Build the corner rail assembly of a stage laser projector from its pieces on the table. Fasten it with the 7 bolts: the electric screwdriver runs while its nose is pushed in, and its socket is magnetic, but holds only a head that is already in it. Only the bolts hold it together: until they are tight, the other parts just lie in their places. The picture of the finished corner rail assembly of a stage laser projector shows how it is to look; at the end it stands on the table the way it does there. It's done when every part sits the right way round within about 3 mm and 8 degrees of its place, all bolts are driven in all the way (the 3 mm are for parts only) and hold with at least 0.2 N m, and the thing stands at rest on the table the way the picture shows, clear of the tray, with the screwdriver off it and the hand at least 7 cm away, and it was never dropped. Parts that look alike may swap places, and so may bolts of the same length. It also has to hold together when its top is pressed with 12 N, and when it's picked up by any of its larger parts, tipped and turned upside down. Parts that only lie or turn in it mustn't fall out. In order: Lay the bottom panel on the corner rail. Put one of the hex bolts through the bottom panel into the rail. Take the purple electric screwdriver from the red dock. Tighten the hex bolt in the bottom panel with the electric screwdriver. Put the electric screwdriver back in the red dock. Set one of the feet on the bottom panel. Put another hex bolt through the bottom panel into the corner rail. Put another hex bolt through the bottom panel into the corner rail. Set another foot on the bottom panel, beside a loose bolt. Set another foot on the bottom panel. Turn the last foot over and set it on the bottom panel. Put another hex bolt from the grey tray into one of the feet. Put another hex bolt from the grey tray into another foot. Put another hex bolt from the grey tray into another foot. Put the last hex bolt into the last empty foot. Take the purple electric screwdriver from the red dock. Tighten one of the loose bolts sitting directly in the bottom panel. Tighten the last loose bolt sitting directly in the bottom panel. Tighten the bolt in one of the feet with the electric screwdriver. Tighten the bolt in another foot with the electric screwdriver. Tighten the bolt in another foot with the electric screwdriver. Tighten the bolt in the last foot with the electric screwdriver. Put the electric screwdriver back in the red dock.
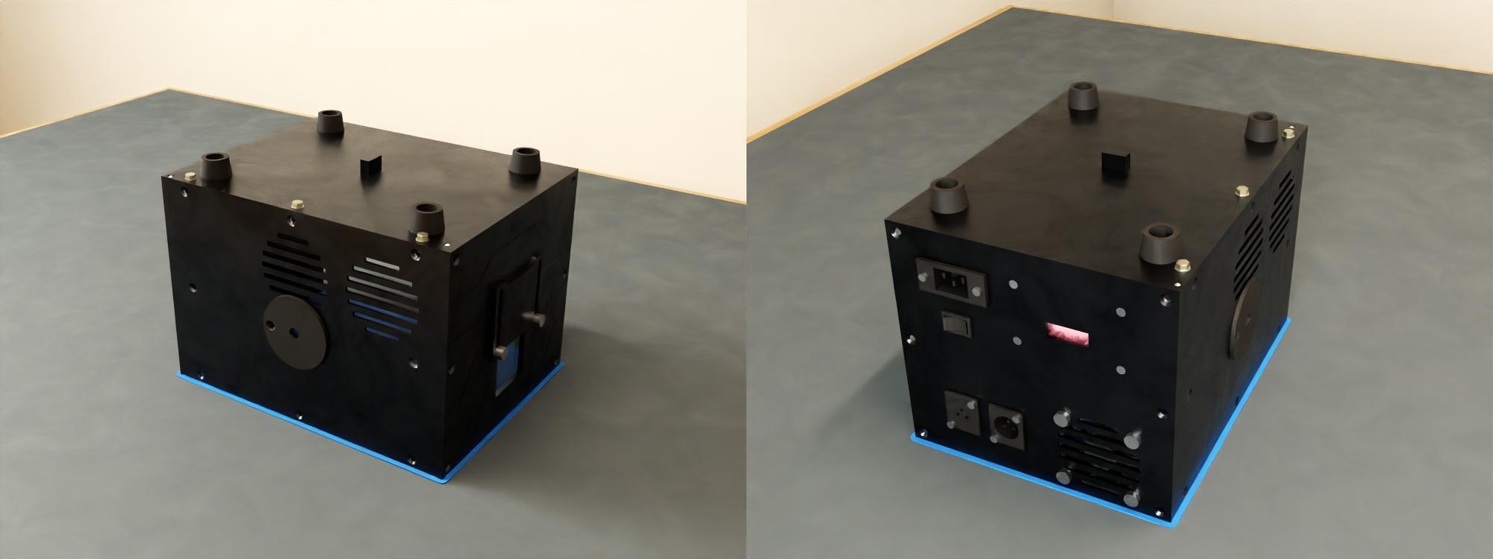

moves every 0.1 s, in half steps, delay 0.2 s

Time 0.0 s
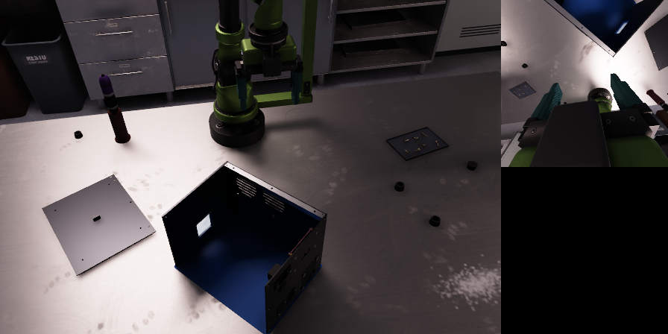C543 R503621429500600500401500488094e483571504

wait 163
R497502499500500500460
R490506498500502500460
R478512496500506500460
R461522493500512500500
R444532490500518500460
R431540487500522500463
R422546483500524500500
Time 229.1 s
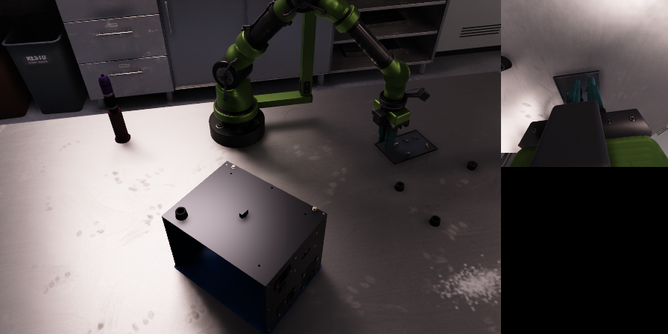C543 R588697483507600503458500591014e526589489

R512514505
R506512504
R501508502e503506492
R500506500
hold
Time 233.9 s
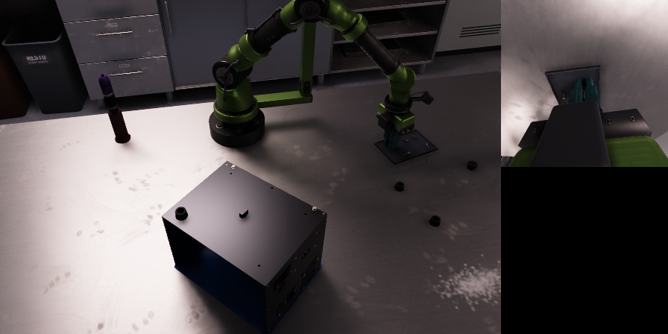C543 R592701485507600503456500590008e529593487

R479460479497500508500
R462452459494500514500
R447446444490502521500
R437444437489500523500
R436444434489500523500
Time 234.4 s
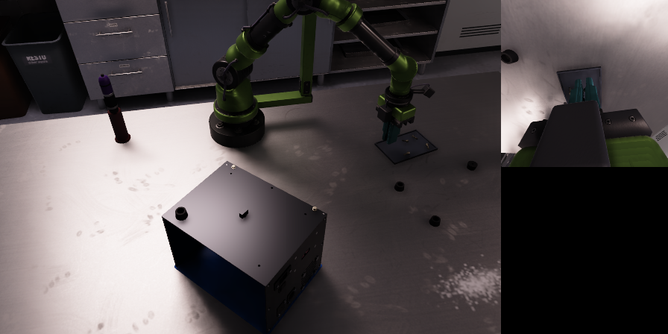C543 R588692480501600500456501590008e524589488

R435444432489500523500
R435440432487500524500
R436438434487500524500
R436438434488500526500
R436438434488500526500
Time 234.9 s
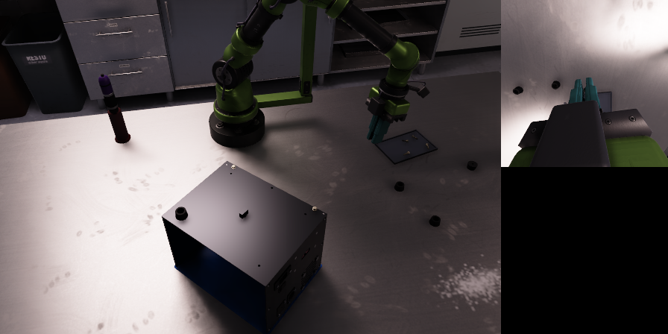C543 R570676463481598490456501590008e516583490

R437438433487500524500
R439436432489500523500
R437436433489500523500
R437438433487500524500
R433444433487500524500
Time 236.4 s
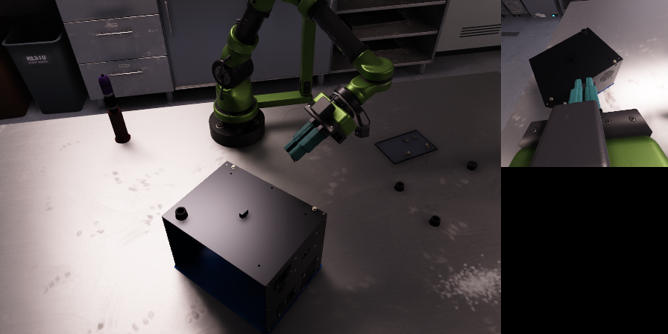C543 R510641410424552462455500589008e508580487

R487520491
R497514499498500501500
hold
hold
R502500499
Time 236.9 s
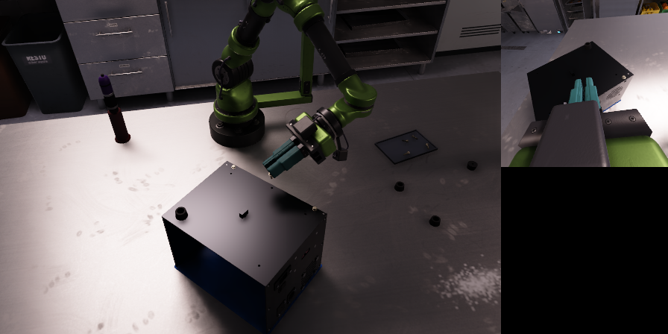C543 R501645405419542459455500589008e509582484

hold
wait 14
R500506500
R501516502
R499520503502498499500
R498518501
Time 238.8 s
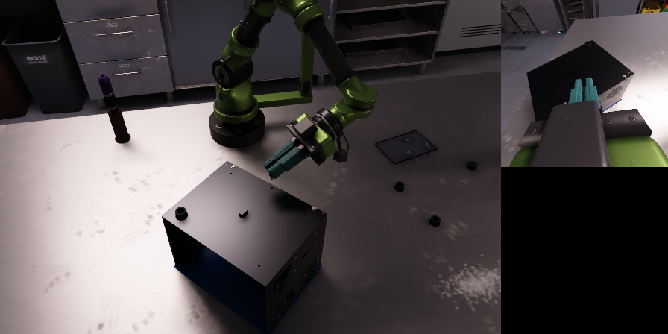C543 R502646405419542459455501589008e509582484

R500514500
R502510499
R500508500
R500506500
R500504500
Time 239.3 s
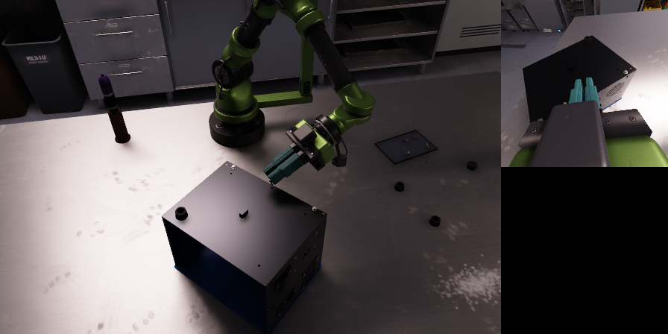C543 R502650405420543459454500589008e510583482

R500504500
R500506500
hold
R499502498
R499502498
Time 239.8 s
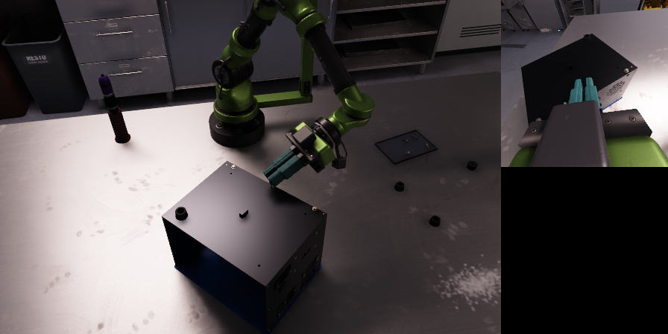C543 R501651405420543459454500589008e511583482

hold
R497500499
hold
hold
R499500498
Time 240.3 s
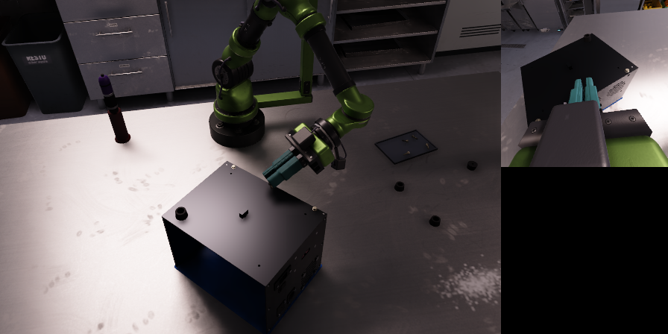C543 R501651405420543459454500589008e511583482

hold
R499502498499500503500
R501502502496500506500
R504502503495500507500
R504504503496500506500
R504504503498500505500
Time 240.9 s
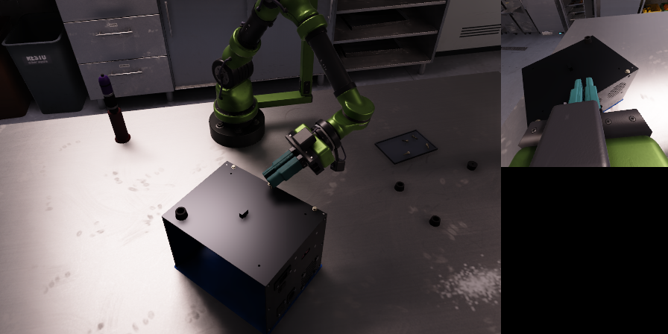C543 R501651405418540458454500589008e512584481

hold
hold
hold
hold
hold
hold
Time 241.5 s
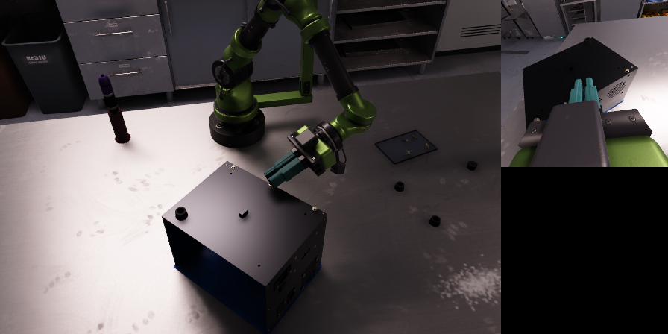C543 R502652405417537457454500589008e513585481

hold
R502500499497500504500
R502502499496500506500
R503504501496500509500
R503502501496500509500
R500502500497500508514
R500500500497500504507
hold
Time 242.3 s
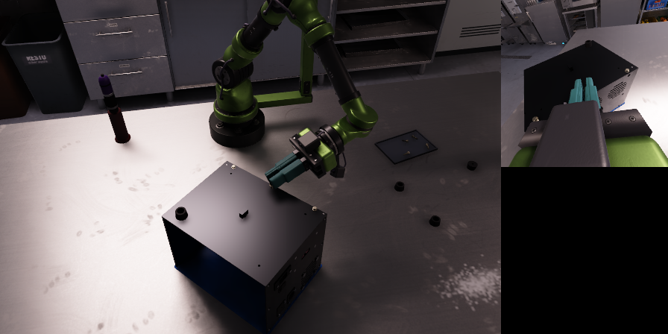C543 R502652405415530456454500589008e516587480

R500500500500500500500
hold
hold
hold
R500496500
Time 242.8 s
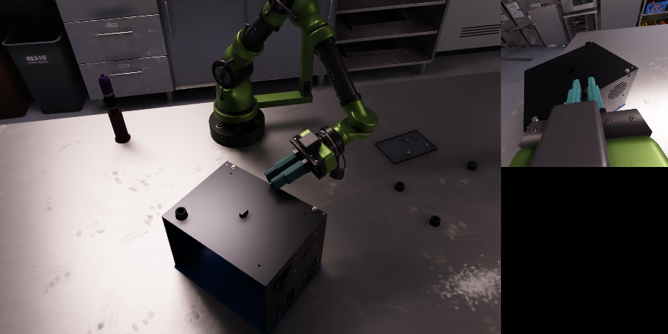C543 R502652405415528456454500589015e517587480

R500492500
R500482500
R500470500
R500468500
R500474500
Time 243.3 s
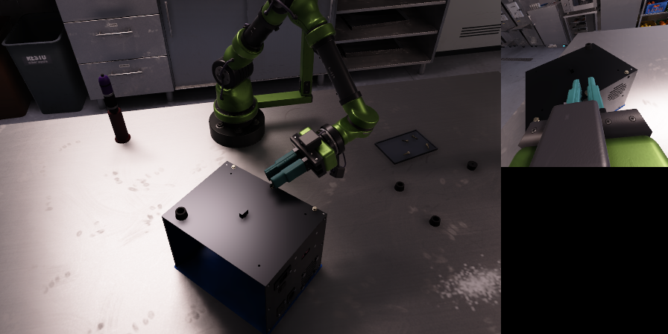C543 R502650405415528456454500589015e516586481

R502484499
hold
hold
hold
hold
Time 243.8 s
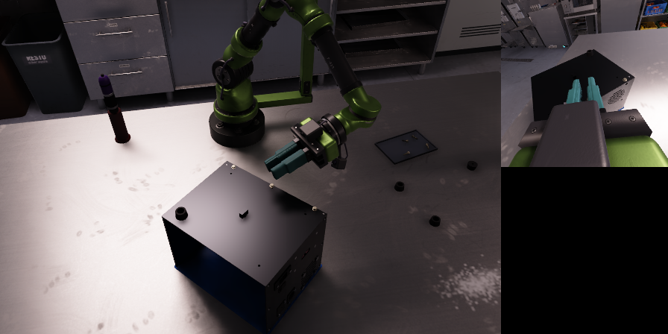C543 R502645405415529456454500589015e514585483

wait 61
R504502503500498500529
R514506506501494497500
R531512509504488494500
R551522513508480489500
R569530521511472486500
R584538530512466483500
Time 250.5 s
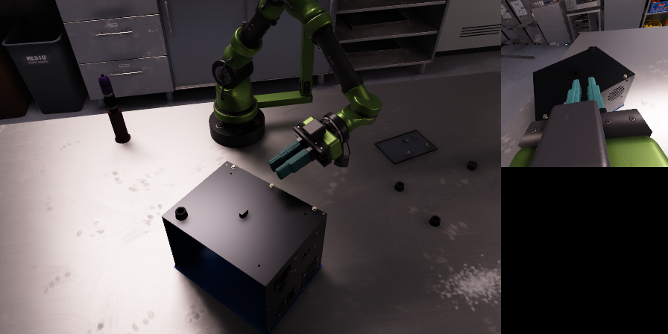C543 R506646406418531452450500587023e514584484

R592540532515464481500
R592540532516464483500
R591540535517464485500
R593540539520464486500e496498502
R593542539521464487500
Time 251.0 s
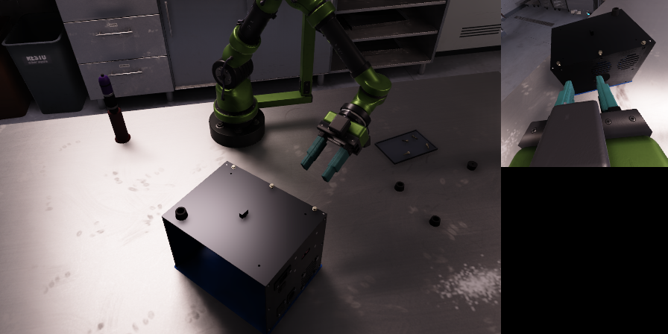C543 R528656414441549435426500567044e513581489

R589544539519464488500
R586548542520464490500
R582552548521464492500
R580552549521466492500
R579550550521466494500
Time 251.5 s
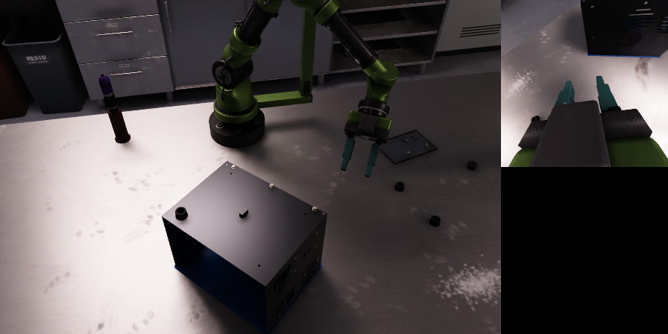C543 R553668425471566431408500538044e514582489

R579546550522466496500
R580546552521466496500
R580548552521466498500
R575550552521466498500
R555546539515474499500
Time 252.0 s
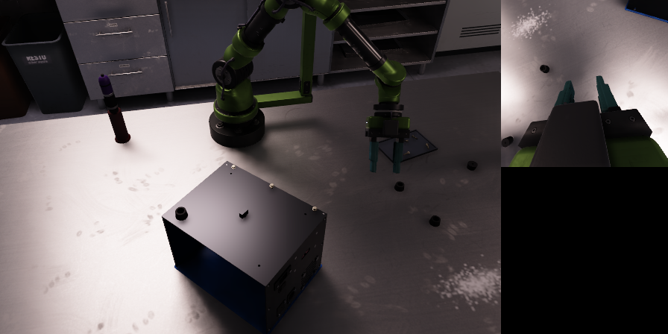C543 R575682438496580440400500507044e520586487

R530538521509486500500
R511526508
hold
hold
hold
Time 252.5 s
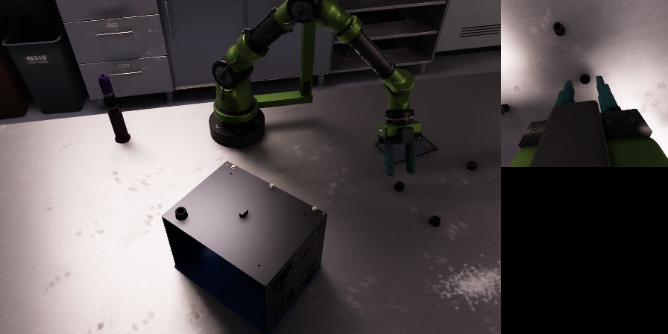C543 R588693447506587450401500488044e526592483

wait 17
R502502499
R501506497
R501512497
R501520497
R503524496
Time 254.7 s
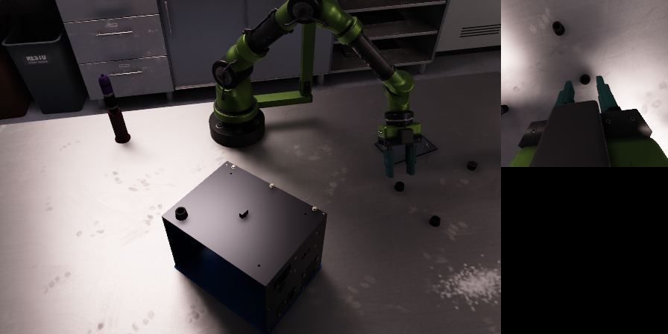C543 R588693447506587450401500488044e526592483

R500524496
R501520497
R499514498
R502508499
R500506500
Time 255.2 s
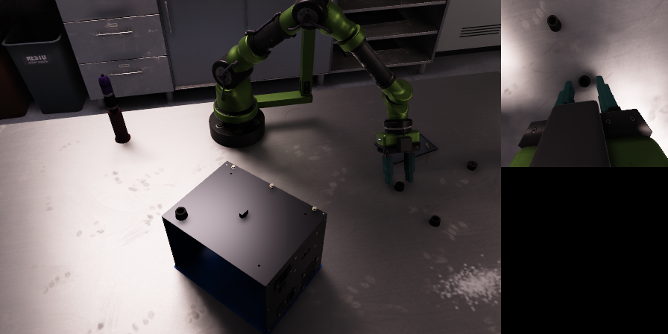C543 R588699446506587450401500488044e529595482

hold
hold
R500500500500500500460
R500500500500500500460
R500500500500500500460
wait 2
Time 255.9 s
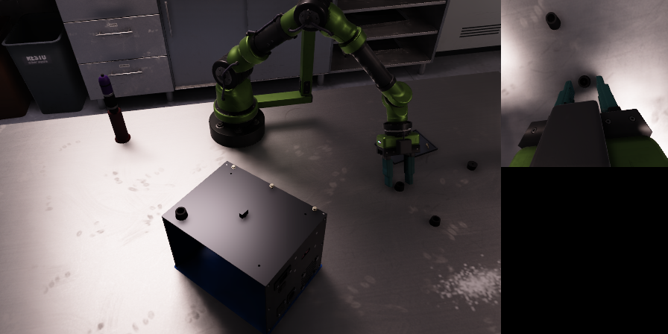C543 R588701446506587450401500488044e530596481

R500500500500500500471
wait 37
R500498500
R500492500
R499482498
R496470497
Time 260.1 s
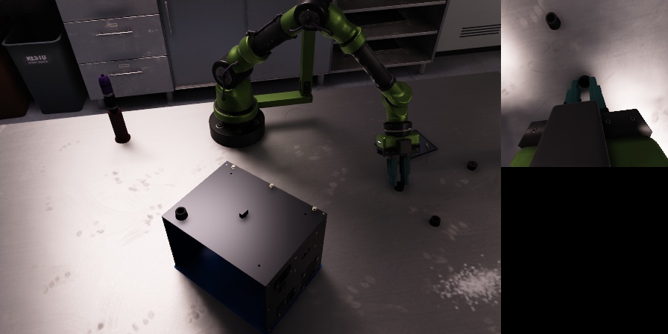C543 R588701446506587450401500488021e530596481

R492460493500504500500
R479454481500512500500
R461452466500522500500
R443454453500532500500
R434454444501536502500
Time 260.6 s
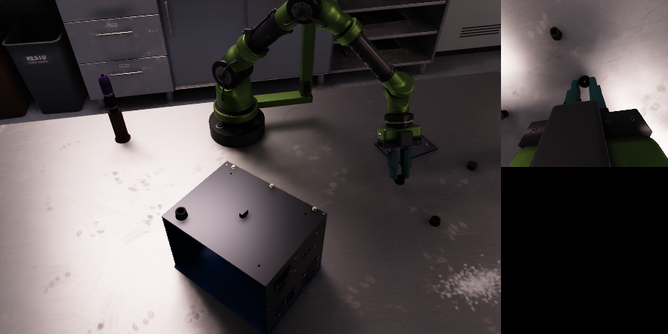C543 R586692444505587450400501492021e525591482

R430454441501538502500
R429454439498538501500
R429452439498540501500e468488489
R429450439500540500500
R430450441500538500500
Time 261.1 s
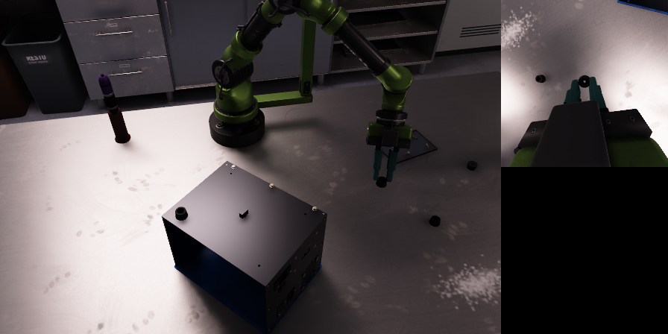C543 R568679429488587451403500525021e515586482

R432452440500538500500
R431452438500538500500
R431452438500538500500
R431450438499540503500
R432450440499540503500
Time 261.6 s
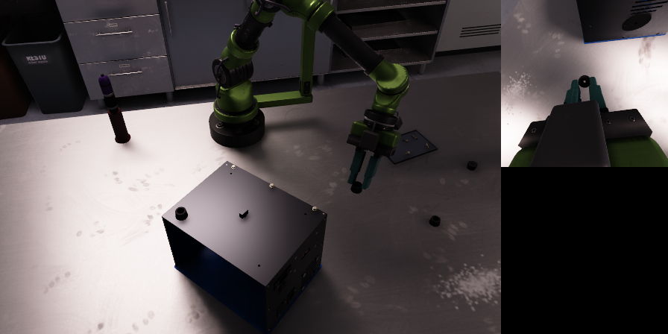C543 R549665412472587460419501558021e509584479

R431450443500538500500
R431450443500538500500
R431452443498538501500
R439466450498532501500
R458488465500522500500
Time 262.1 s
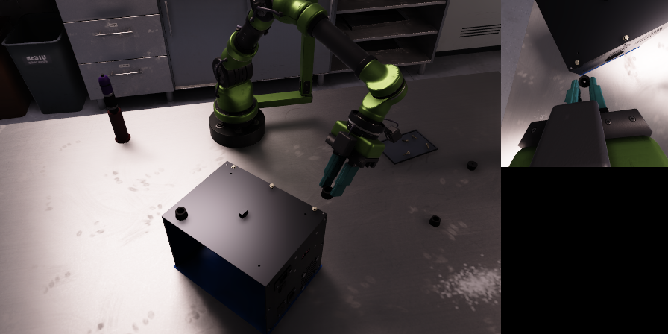C543 R530651396458587473446500584021e507587472

R475504481500514500500
R490512494
R499514498
hold
hold
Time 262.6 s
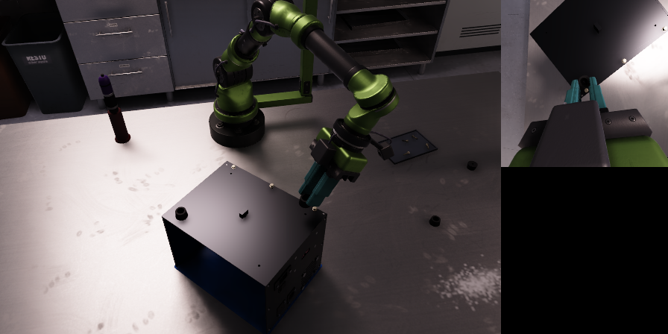C543 R520648388454587481463500593021e507591466

R500500500
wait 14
R500502500
R500506500
R502514499
R502522499
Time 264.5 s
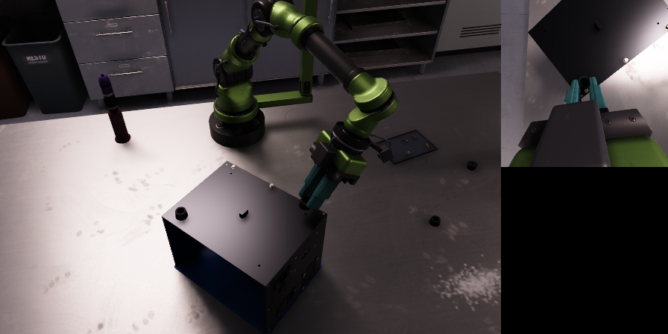C543 R520650388454587481463500593021e507592466

R500522500
R500518500
R500512500
R499508498
hold
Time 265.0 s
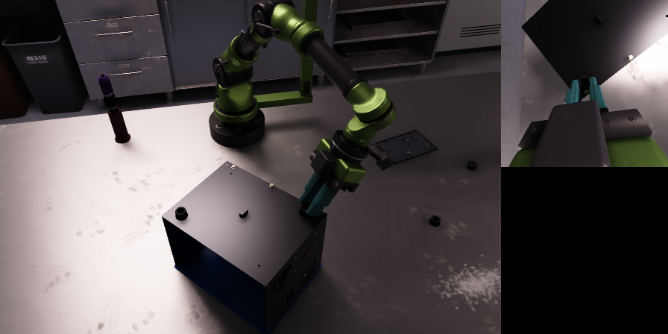C543 R520655388454587481463500593021e507592465

R500504500
hold
hold
hold
hold
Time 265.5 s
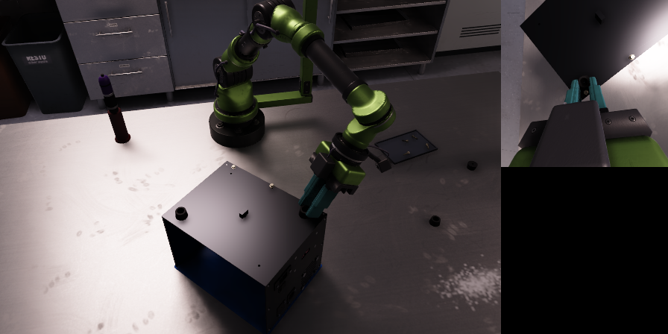C543 R520656388454587481463501593021e507592465

hold
hold
R500500500500500500514
R500500500500500500511
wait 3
R500500500
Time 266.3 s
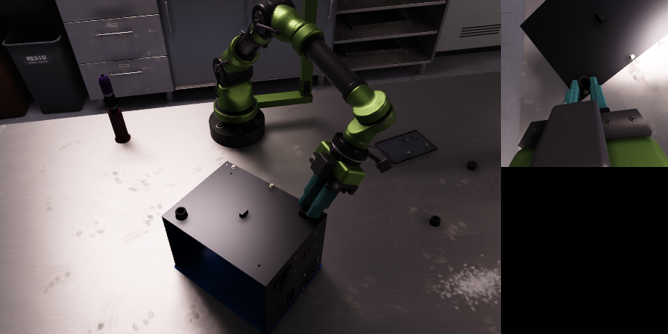C543 R520656388454587481463501593030e507592465

hold
R500494500
R498488501
R498478501
R500470500
R500472500
